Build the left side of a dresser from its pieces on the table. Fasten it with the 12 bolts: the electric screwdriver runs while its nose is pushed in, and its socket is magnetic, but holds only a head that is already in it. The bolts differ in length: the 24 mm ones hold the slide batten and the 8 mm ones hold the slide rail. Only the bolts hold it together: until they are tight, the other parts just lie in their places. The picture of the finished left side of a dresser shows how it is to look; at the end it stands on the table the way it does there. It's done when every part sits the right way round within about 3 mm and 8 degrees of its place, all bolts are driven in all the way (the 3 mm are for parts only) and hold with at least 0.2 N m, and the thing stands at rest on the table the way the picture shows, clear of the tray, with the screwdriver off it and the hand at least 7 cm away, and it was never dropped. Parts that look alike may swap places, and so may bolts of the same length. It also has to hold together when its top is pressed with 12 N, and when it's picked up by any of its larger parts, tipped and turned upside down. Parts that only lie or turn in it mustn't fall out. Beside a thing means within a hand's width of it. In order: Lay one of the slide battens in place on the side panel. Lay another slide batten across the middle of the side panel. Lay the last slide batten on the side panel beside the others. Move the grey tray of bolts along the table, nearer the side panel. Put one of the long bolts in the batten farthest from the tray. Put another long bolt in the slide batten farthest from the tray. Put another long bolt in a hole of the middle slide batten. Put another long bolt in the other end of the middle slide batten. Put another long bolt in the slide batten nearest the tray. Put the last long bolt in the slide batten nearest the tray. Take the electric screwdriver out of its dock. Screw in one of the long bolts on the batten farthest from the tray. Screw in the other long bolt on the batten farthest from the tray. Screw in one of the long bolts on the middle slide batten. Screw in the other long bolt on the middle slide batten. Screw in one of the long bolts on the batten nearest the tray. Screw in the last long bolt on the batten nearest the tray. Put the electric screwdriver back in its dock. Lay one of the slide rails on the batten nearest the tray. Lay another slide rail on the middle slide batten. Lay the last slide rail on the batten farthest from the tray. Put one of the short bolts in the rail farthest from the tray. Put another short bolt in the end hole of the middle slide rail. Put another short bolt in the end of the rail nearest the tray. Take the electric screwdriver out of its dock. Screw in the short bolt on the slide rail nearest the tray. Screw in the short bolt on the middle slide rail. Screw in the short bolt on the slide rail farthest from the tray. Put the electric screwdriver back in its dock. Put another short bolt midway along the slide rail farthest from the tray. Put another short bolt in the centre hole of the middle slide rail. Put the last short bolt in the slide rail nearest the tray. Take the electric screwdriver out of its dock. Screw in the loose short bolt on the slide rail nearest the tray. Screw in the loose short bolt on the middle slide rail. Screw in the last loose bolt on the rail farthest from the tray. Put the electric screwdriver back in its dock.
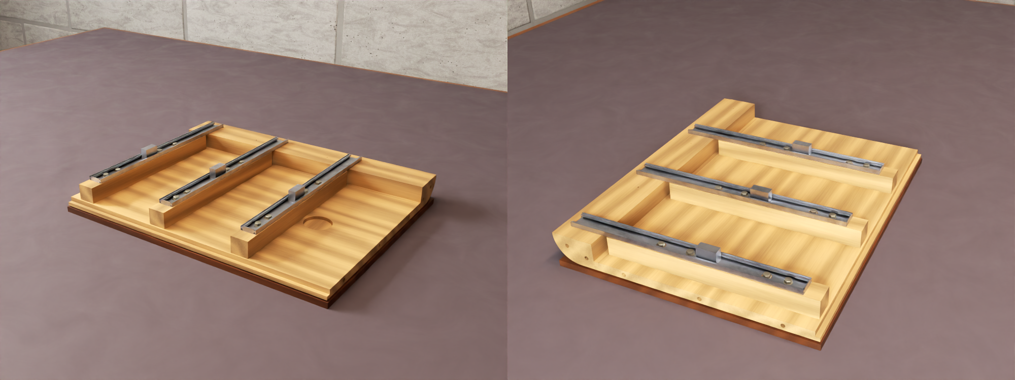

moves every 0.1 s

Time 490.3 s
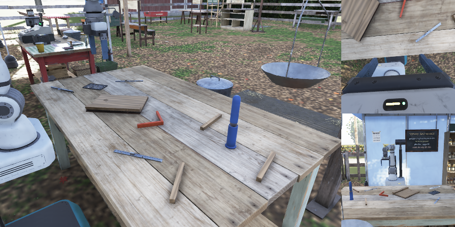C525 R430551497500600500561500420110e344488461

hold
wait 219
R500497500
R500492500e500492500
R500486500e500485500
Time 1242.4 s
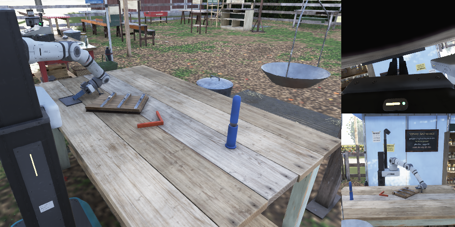C525 R350639599431540439559483421005e372559564

R500497500
R501494500501500500500
R504490500502499500500
R507487498503498499500
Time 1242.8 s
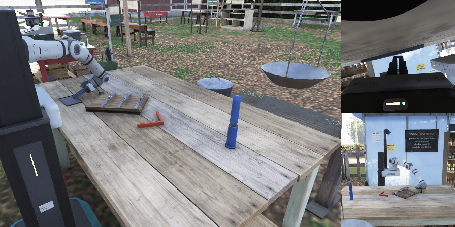C525 R351637599432541440560484421004e373555564

R512485496506495497500
R517485494509493496500
R522487493511491495500
R525489493512490495500
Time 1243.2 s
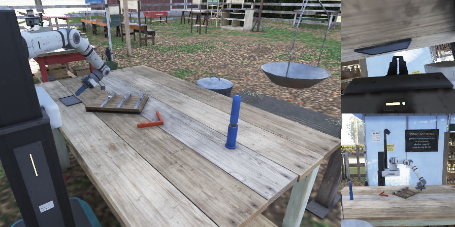C525 R358631597439552439566490426004e374540564

R526489493513489495500
R526490493513489494500
R527491493513489494500
R528493494513489494500
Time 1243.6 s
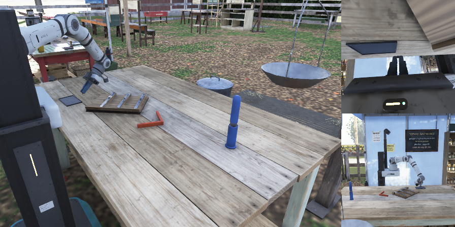C525 R369627594454568443577498436004e376525562

R528494494514489494500
R527495494514489494500
R527495494513490494500
R527496495513490494500
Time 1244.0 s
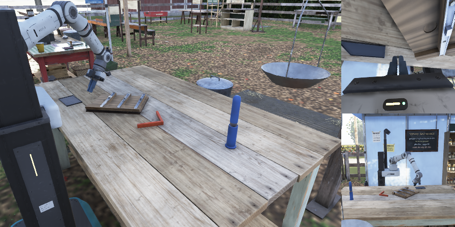C525 R380625592467580450585503448004e378511557

R527497495513489494500
R527499495513489494500
R526500494514490495500
R526500495514490495500
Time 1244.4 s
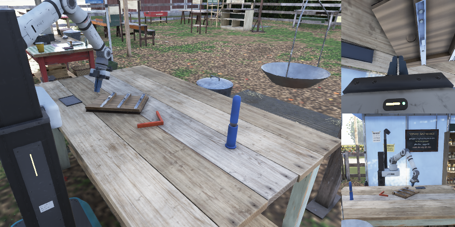C525 R393624589482592466593505464004e381501552

R526500495513489494500
R525502496513489494500
R524503496513490494500
R522504496511492495500
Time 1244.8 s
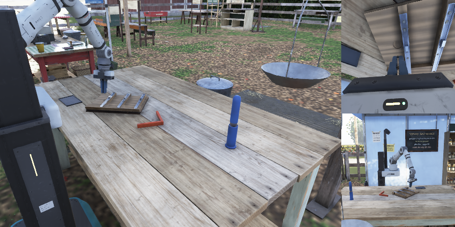C525 R404625587494598483598503480004e384493546

R517505497509493496500
R512506498506495498500
R506505499503498499500
R502504499
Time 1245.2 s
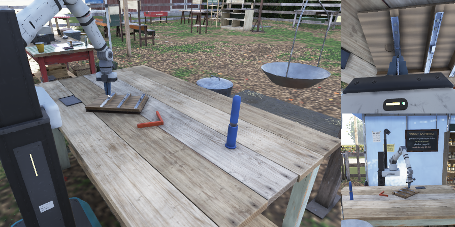C525 R409627586498600492599501488004e386492544

hold
hold
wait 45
R500501499
R500502499
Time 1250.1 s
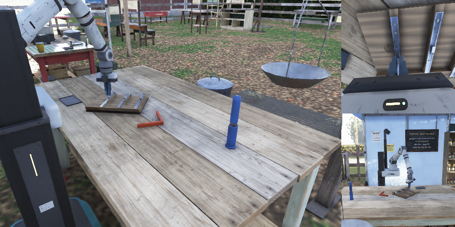C525 R409628586498600492599501488004e386492544

R500503498
R500504497
R499504497
R499504497
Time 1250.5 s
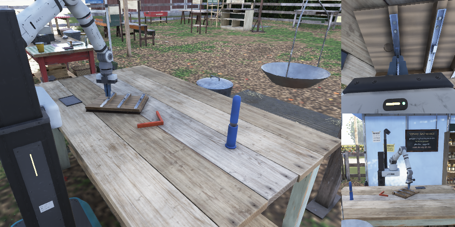C525 R409630585498600492599501488004e387493545

R500504498
R500504498
R500503499
R500503499
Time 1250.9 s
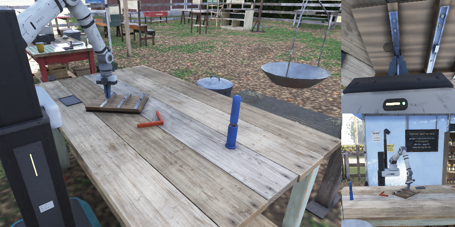C525 R409631584498600492599501488004e387494545

R500503500
R500502500
R500502500
R500502500
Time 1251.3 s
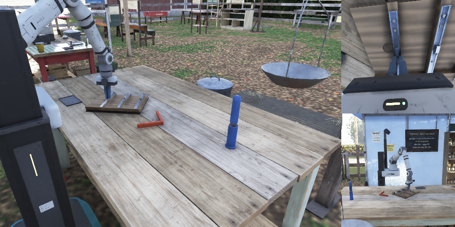C525 R409632584498600492599501488004e387495545

R500502500
hold
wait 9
R500500500500500500514
R500500500500500499508
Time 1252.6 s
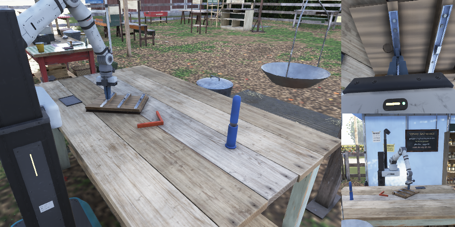C525 R409633584498600492599501488004e388495546

hold
hold
hold
hold
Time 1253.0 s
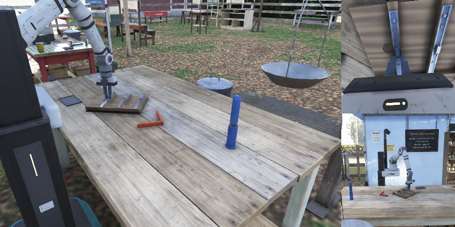C525 R409633584499600492599500488012e387495546

hold
hold
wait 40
R501497500
R502493500
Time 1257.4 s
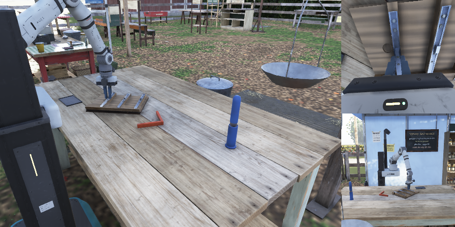C525 R409632584499600492599500488012e387495546

R504487498
R508482496500500500540
R515476492501500500540
R523472489501500500540
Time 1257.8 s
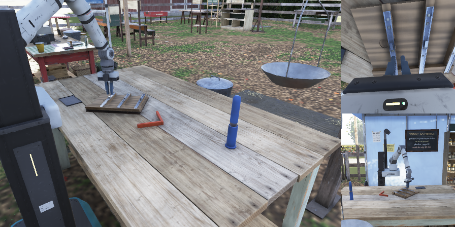C525 R414623582499600493599500488016e388489541

R532470485500500500540
R537469483500500500535
R539469482
R539468482501500500500
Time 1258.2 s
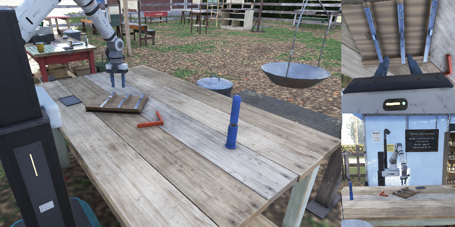C525 R430610575499600494599500488052e394481531

R540468483
R542469482
R543471482
R543473482501500499500
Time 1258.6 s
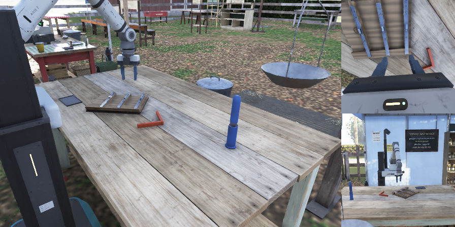C525 R448597567499600495599500488056e399477522

R543473482
R542473481501500500500
R543475480
R545478479
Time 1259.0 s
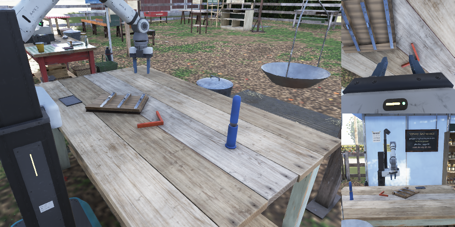C525 R467585558499600496599501488056e405476514

R545481479501500499500
R544483479
R545483479
R547484479501500499500
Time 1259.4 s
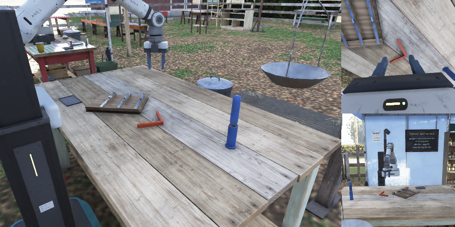C525 R484579550499600497599500488056e413480508

R547486478
R547489477501500500500
R547491478
R546493479
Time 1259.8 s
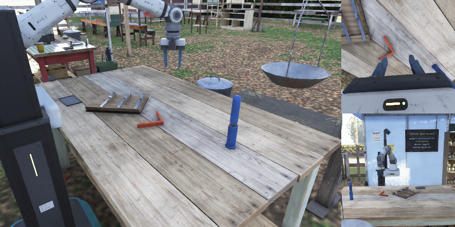C525 R507573539499600499599501488056e424490503

R543494481501500499500
R537494484
R526495488
R515497493
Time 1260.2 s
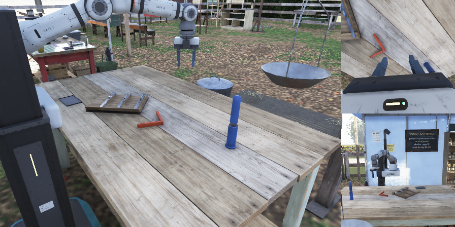C525 R521571533500600500599500488056e434505501

R506498498
hold
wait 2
R500500500
hold
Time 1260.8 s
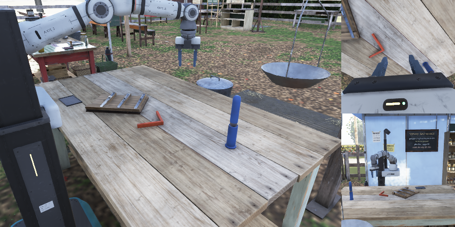C525 R522571533500600500599500488056e435507500

B498500500
B492500500
B486500500
B480500500
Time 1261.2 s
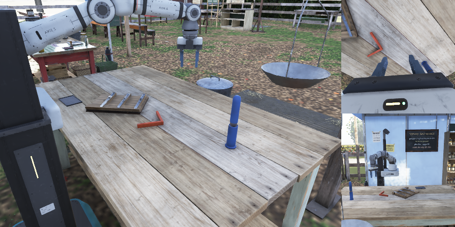C525 R524571529500600500599500488056e437507498

B474500500
B468500500
B463500500
B459500500
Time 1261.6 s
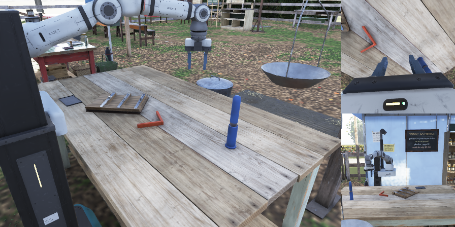C525 R533571518500600500599500488056e445507487

B456500500
B454500500
B452500500
B451500500
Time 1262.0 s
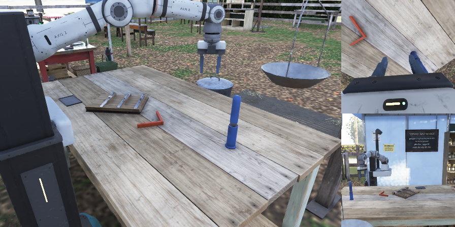C525 R545571501500600500599500488056e457507471

B452500500
B453500501
B455500501
R500500501 B458500501
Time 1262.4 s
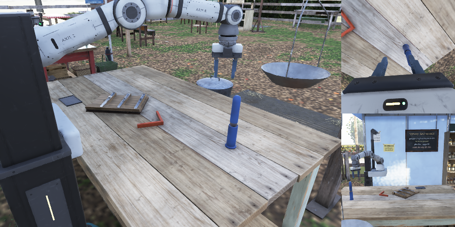C525 R557571485500600500599500488056e469507455

B462500501
B467500501
B472500501
B478500501
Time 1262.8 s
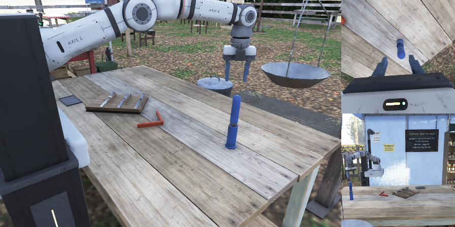C525 R565571475500600500599500488056e478508444

B484500501
B491500501
hold
hold
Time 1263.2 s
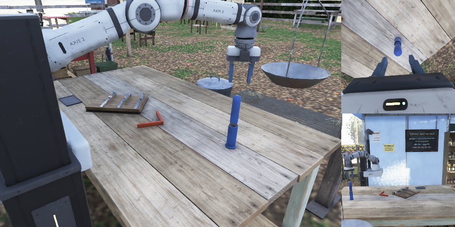C525 R567571472500600500599500488056e480508440

hold
hold
hold
hold
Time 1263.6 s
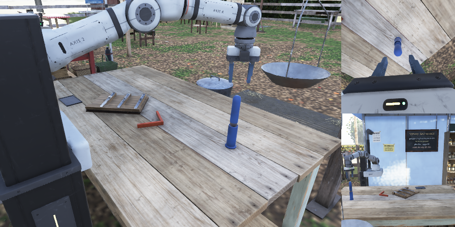C525 R567571472500600500599500488056e480508440

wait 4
B500500500
hold
hold
R500501500
R500503500
R499508499
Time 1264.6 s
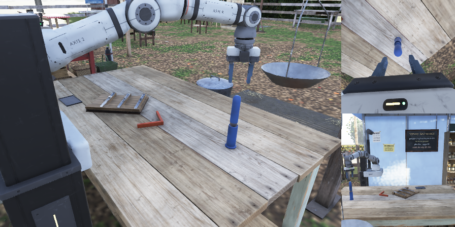C525 R567571472500600500599500488056e480508440

R499514498
R499519497
R499522497
R499525497
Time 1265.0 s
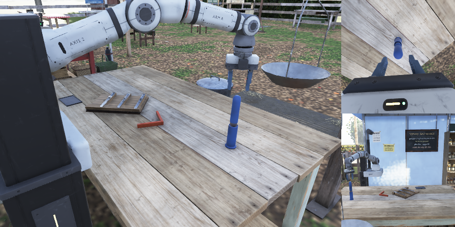C525 R567579471500600500599500488056e481508440

R500528498
R500531499
R500533500
R500530500
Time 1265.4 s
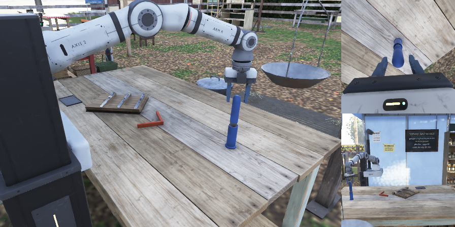C525 R567592471500600500599500488056e482512440

R499525500
R500517500
R500510500
R500505500
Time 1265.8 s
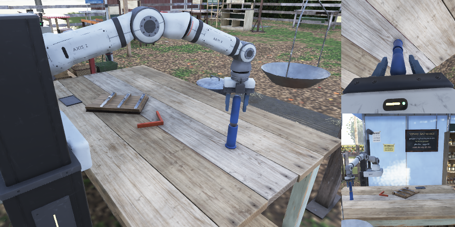C525 R567600471500600500599500488056e483516440

hold
R500500500500500500460
R500500500500500500460
R500500500500500500460
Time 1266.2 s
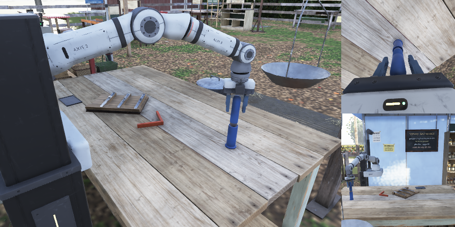C525 R567601471500600500599500488047e483516440

R500500500500500500460
R500499500500500500461
hold
hold
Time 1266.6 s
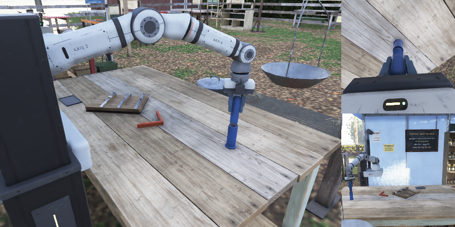C525 R567601471499600500599501488032e483516440

hold
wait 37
R500496500
R500491500
R500481500
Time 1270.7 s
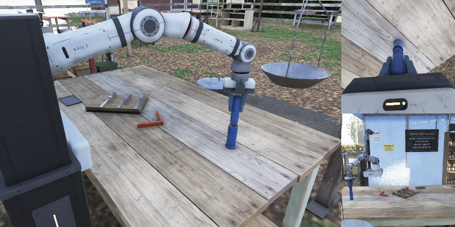C525 R567600471500600500599500488032e483515440

R500470500
R500461500
R499456500
R497456502
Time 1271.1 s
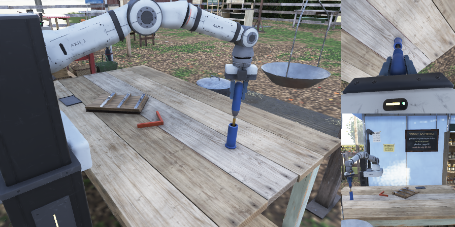C525 R567587471500600500599500488032e481509439

R493459505
R484467512
R475475519
R466483525
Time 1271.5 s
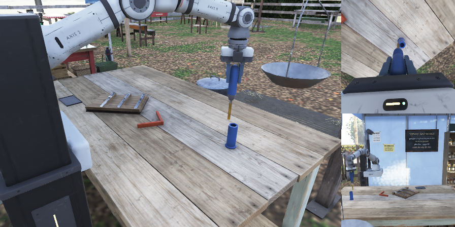C525 R560571476500600500599500488032e475498441

R460489528
R457492531
R456493532
R456494531
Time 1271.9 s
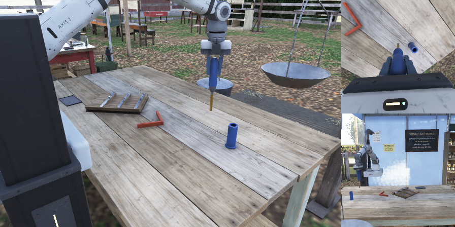C525 R542567489500600500599500488032e464484446

R456494531
R457494531
R457495532
R456496532
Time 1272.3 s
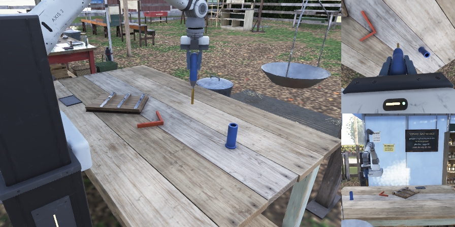C525 R524565502500600500599500488032e453476451

R456497531
R456497531
R457499531
R457500531
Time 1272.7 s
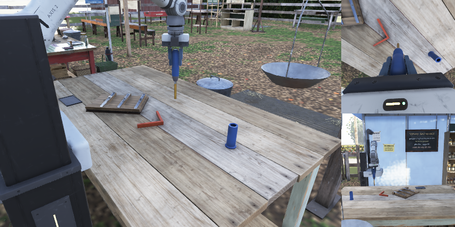C525 R507565514500600500599500488032e443472456

R457501531
R456501531
R456502532
R457503531
